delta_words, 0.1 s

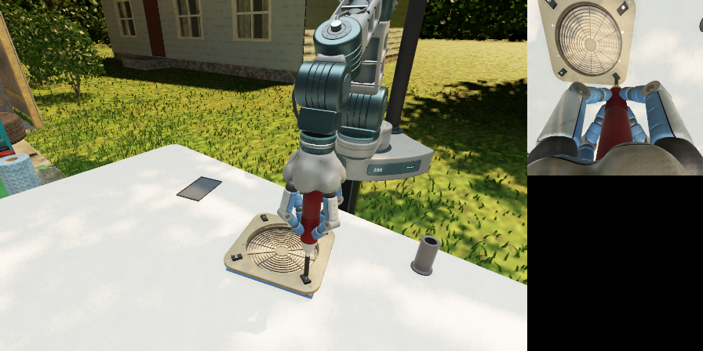R 88 341 443, -1 100 0, 45 0 -89, 27, tips 0 -21 156, 23 0 156, 0 25 156, -22 0 157. Base. Camera 523, 0 47 88, 100 0 0

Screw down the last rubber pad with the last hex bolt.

R right 1 down 2 close 15t501522487i463496475m503465478r540496470 B500500500
